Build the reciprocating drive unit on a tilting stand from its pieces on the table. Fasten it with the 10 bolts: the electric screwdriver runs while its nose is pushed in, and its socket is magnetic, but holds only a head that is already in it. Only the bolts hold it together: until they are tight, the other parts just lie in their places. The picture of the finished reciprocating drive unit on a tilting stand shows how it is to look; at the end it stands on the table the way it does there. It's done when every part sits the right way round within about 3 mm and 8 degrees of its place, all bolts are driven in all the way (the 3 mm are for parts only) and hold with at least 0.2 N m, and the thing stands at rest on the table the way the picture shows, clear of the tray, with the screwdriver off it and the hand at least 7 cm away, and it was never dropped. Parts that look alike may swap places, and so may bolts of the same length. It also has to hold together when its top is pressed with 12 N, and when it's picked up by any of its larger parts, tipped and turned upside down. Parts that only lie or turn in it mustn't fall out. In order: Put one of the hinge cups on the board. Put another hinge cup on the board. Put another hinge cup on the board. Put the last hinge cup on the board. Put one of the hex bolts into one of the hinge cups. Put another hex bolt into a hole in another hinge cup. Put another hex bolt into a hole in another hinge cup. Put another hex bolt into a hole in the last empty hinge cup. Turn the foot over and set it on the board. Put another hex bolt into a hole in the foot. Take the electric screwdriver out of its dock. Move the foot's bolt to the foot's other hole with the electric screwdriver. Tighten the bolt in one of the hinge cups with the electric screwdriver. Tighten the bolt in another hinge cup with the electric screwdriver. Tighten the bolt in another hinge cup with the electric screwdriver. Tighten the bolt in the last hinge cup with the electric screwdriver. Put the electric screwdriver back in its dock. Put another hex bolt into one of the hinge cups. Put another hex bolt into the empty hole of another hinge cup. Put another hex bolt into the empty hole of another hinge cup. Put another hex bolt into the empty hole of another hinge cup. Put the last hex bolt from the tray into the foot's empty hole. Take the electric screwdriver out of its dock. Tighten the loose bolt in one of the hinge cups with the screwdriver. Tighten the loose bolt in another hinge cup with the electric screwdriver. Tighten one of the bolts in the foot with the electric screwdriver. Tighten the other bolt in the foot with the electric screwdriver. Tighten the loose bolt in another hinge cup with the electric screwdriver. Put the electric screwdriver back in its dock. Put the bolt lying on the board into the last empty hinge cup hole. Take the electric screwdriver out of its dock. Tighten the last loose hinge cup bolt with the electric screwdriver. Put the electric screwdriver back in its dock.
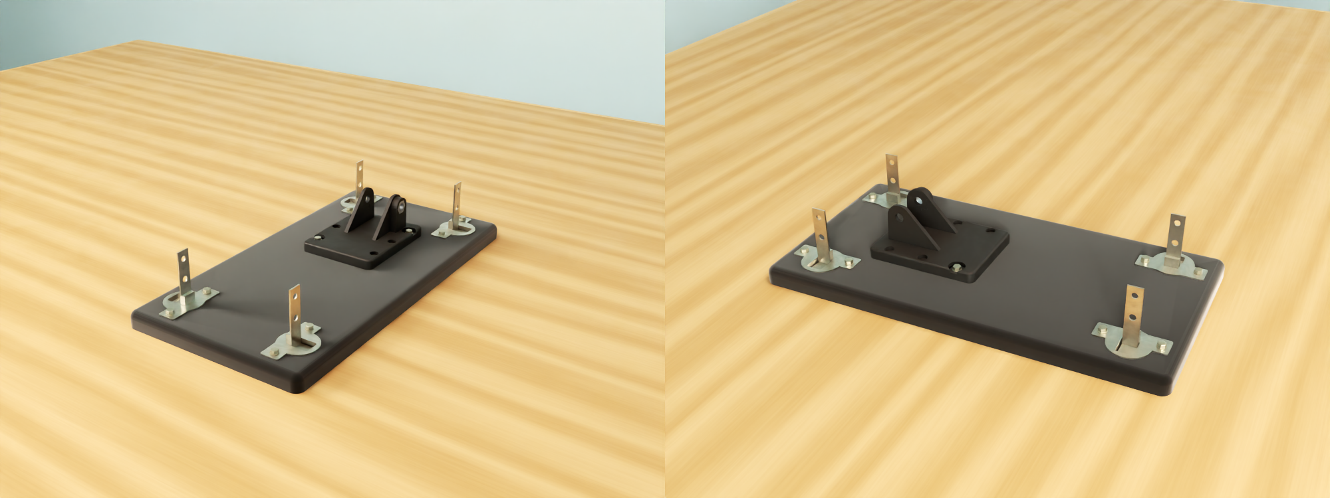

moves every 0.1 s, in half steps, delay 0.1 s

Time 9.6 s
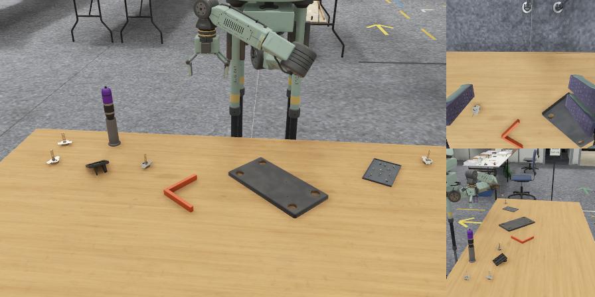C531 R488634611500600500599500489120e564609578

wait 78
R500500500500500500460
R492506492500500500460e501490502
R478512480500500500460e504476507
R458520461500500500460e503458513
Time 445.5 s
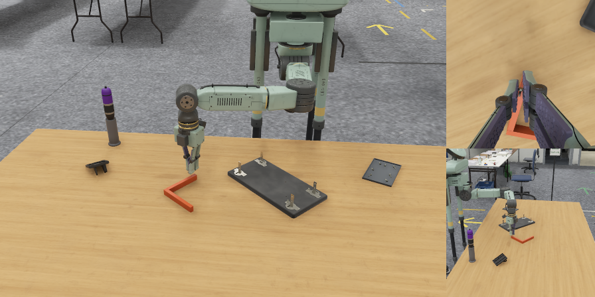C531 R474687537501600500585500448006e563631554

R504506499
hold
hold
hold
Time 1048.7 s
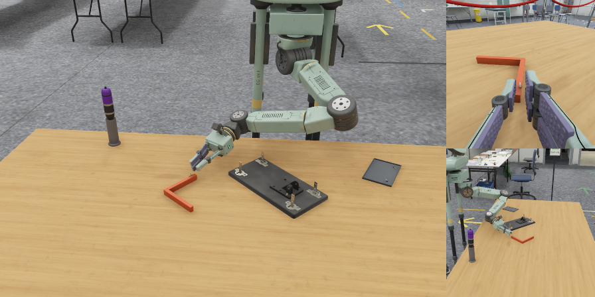C531 R479689541438526426423500564013e601650560

R495510495
hold
R500502498
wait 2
R500500500
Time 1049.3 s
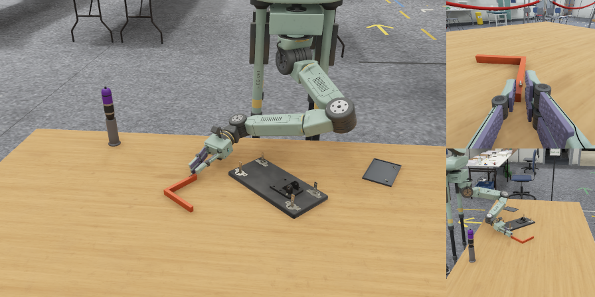C531 R479690541439526426423501564013e600651560

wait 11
R499500498
R495502495500496502500
R492504492500494502500
R490504491500492500500
R492504492
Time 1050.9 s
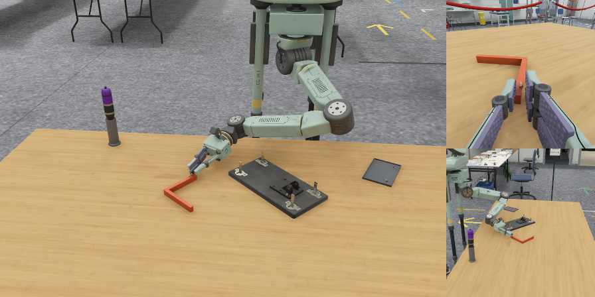C531 R478690539441526423421500561013e598653560

R493504494
hold
R499500498
hold
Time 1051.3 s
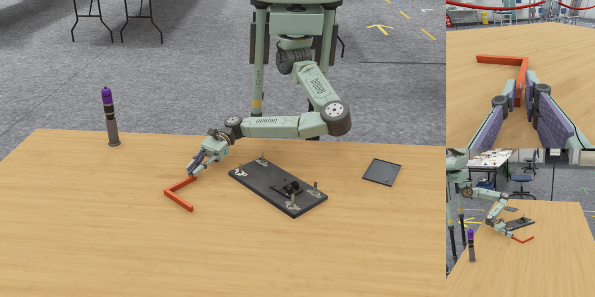C531 R477690538442526423420500560013e596654560

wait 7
R500500500500498500487
hold
hold
hold
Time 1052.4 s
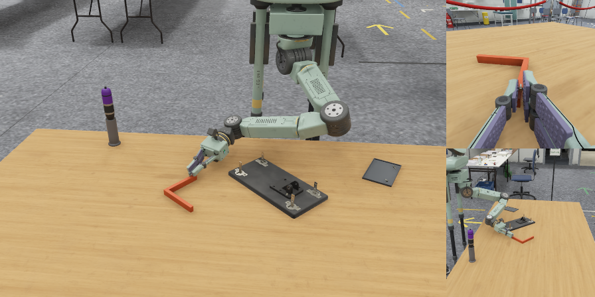C531 R477690538443526422420500560006e596654559

hold
hold
hold
hold
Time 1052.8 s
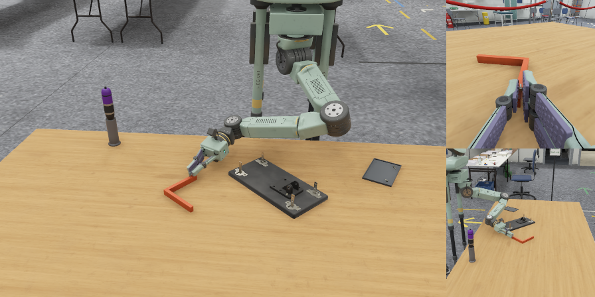C531 R477691538443526422420500560005e596654559

hold
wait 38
R498498500
R498490500
R500478500
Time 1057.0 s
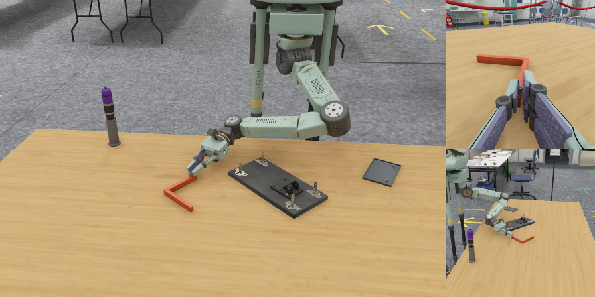C531 R476690538443526422420500560005e596654559

R502468500502500499500
R506466501505500495500
R510472502510500492500
R517482506515498489500
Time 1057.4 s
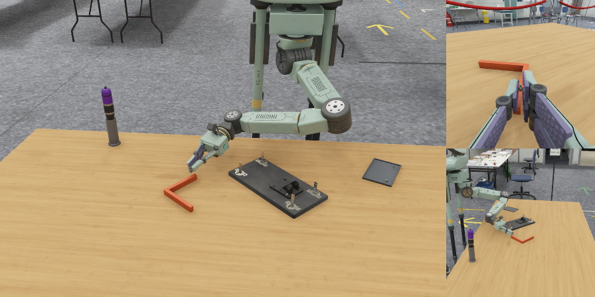C531 R477684538443529423420501560005e597648558

R520492509517498488500
R520498509518498486500
R520500509518498486500
R520498509518498486500
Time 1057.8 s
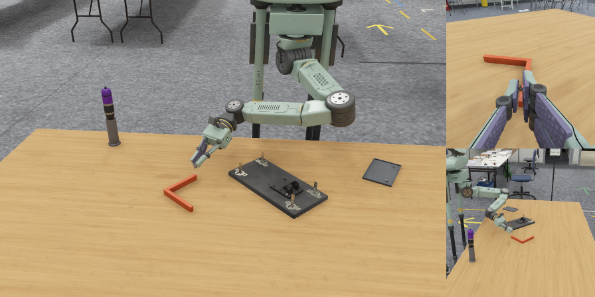C531 R482683540448545427419501559005e599642558

R520498509520498486500
R520498509520498486500
R522500510521496489500
R522498510524490494500
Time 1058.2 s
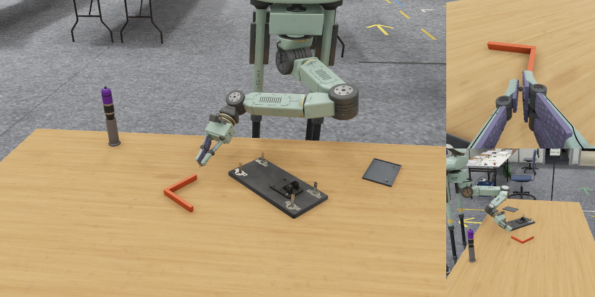C531 R486682542454559434418500557005e601636558

R520498509530480503500
R518498509536468513500
R518498509540458520500
R520498509540452520500
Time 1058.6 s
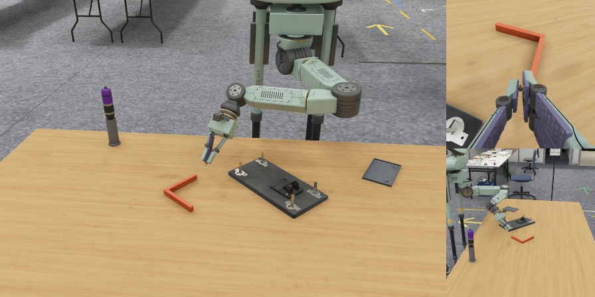C531 R490682544462571441409482537005e601640558

R520498509540450520500
R520498509538448520500
R523496508536448519500
R523496508535446517500
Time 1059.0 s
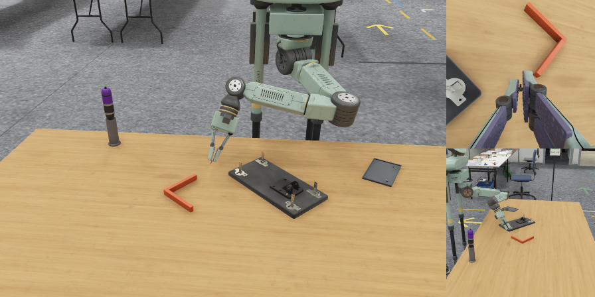C531 R495681546470582451407464496005e600648559

R521498507534444514500
R520500509534442512500e480512497
R520500509533442510500e492474492
R520496511531440510500e497448487
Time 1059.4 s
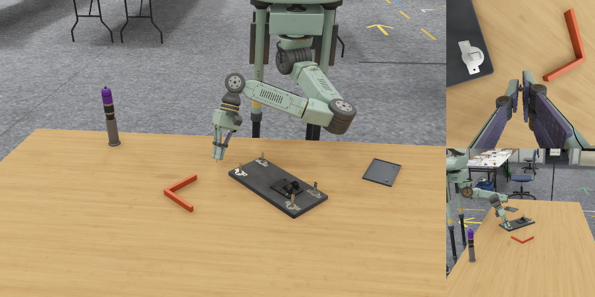C531 R499681548480590462421462451005e597650559

R520494511529438507500e499440487
R520496511527438507500e498446491
R518496509526438504500e499448494
R520496511524436502500e499440494
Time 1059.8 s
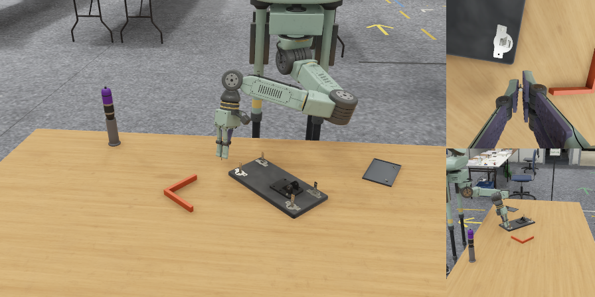C531 R503680550491596473453472416005e597639557

R520496509523436499500e497450495
R520496509521436499500e499450498
R520496509519434497500e498458500
R523494508517434496500
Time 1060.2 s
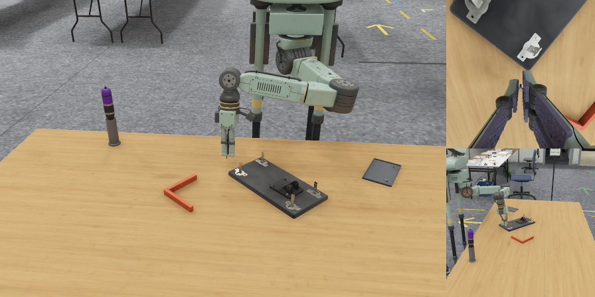C531 R507679552501599486496486401005e597628556

R520496509513436497500e501468502
R520496509506436499500e509456504
R520498509502436500500
R518498509500438502500e515490506
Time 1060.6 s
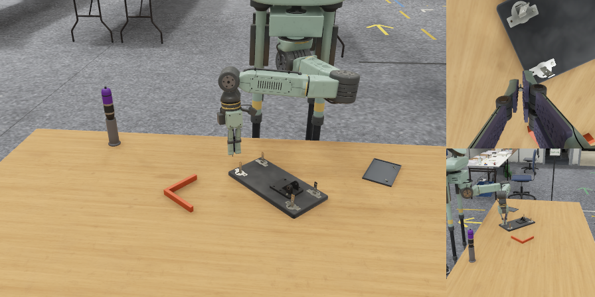C531 R511678553506600493535491407005e598622557

R518496509497438503500
R518492509497436503500
R520492509497436503500
R520496509497436503500e521490507
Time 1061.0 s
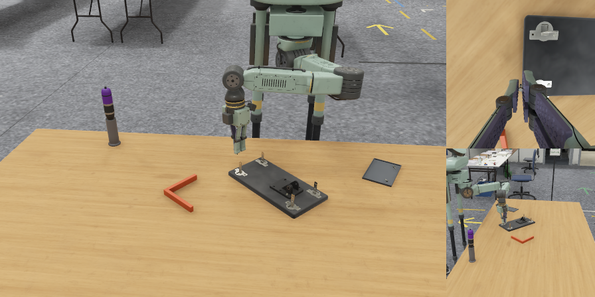C531 R515677555506600494572492432005e602622558

R518498509495438503500
R518496509495436503500
R518498509497436503500
R521496507497436503500e522490512
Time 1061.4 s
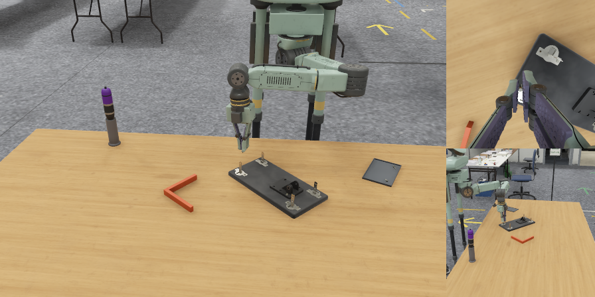C531 R519676557507600494595492469005e606620560

R521496507497436503500
R518498509495436503500
R518498509495436503500
R518498509497436503500
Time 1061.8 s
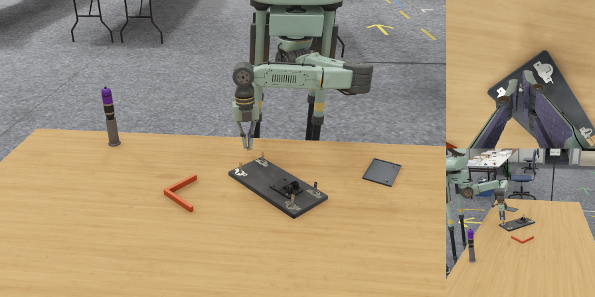C531 R523676558507600494599494515005e610618562

R520496511497438505500e522488512
R522496510495436505500
R522496510495438503500
R520496509497436503500
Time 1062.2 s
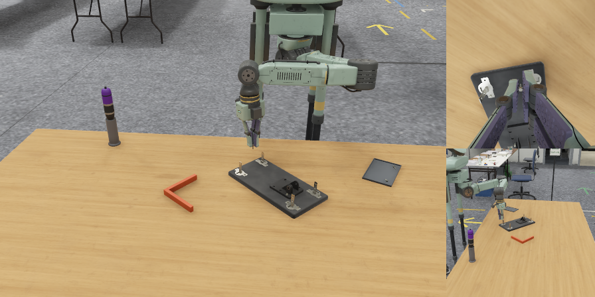C531 R527675560506600494582498557005e615616565

R517498508497442503500e518488513
R515512506498456501500
R511528505498470501500
R505540503
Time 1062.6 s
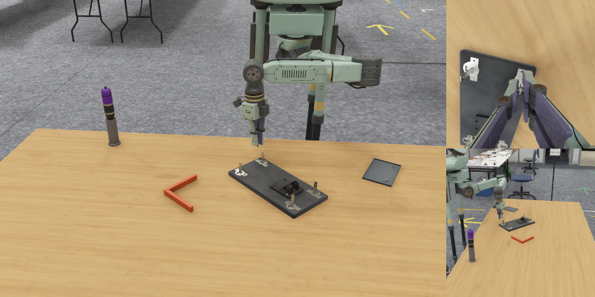C531 R531677562506600494555501583005e617615566

R501542502
R500530502500500500500
R500518500
hold
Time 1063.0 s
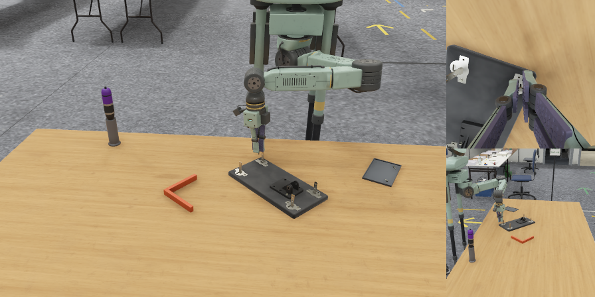C531 R531683562506600494554501584005e618619566

hold
R500500500
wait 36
R496502499502498499500
R492506498504498499500
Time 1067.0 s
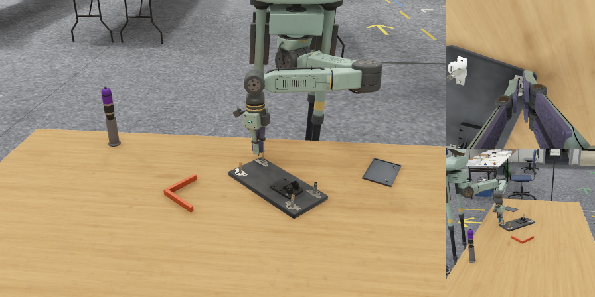C531 R531684562507600495553500585005e617619566

R492510500505500497500
R496512501
R498510500
R498510500
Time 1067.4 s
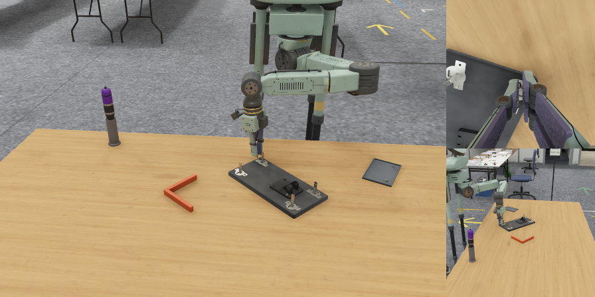C531 R530686562508600497553498585005e615620564

R498508500
R500508502
R500506500
R502504500
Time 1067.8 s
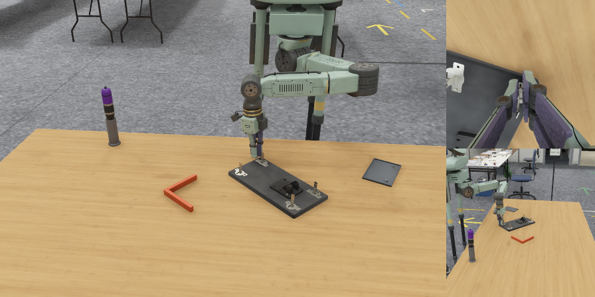C531 R530688562508600497553499585005e615621564

R502504499
hold
R500504498
hold
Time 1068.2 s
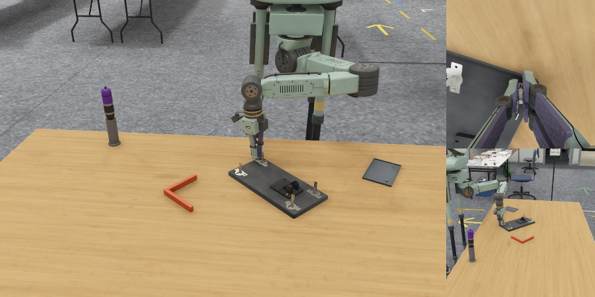C531 R530688562508600497553499585005e615622564

R500500500
R500498500
hold
hold
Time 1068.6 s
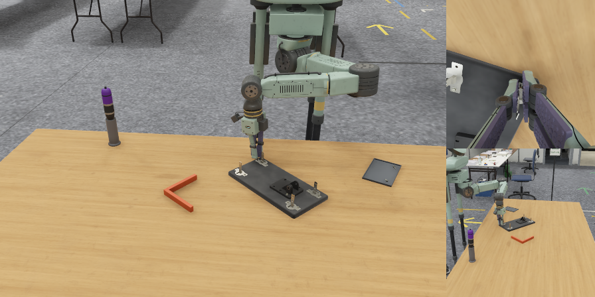C531 R530688562508600497553499585005e615622564

hold
hold
hold
hold
R500502500
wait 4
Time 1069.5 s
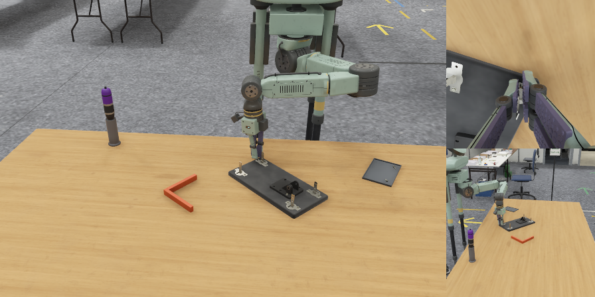C531 R530688562508600497553499585005e615622564

hold
hold
hold
hold
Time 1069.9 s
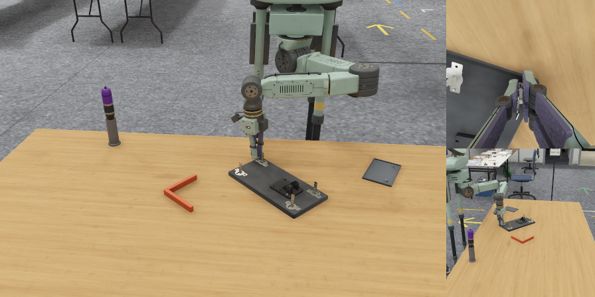C531 R530688562508600497553499585005e615622564

hold
hold
R500502498
hold
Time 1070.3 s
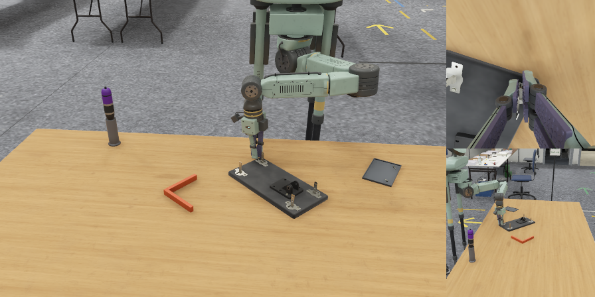C531 R530688562508600497553499585005e615622564

hold
hold
hold
hold
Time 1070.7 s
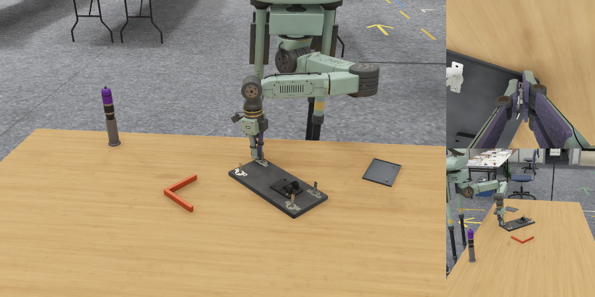C531 R530688562508600497553499585005e615622564

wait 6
R502504500
hold
R502504499
hold
R502504499
hold
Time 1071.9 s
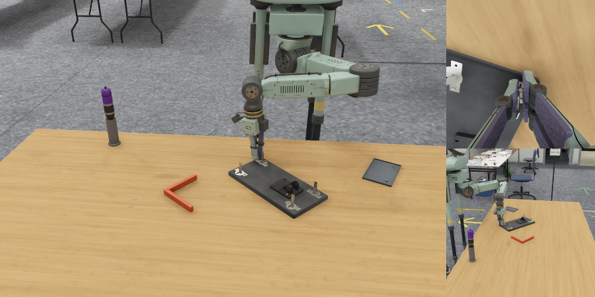C531 R531689562508600497553498585005e616622564

R498498500
hold
hold
R498500500
